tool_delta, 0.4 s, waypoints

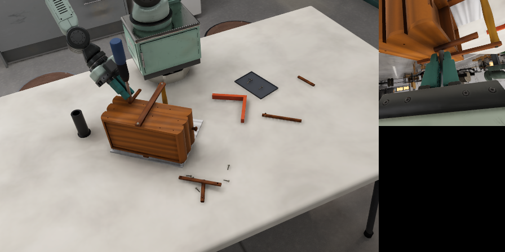R -257 732 900, 61 68 -40, 55 -1 83, 11. Camera 920, -5 70 71, 100 8 0

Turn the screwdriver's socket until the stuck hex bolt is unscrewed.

R500498500491500491489
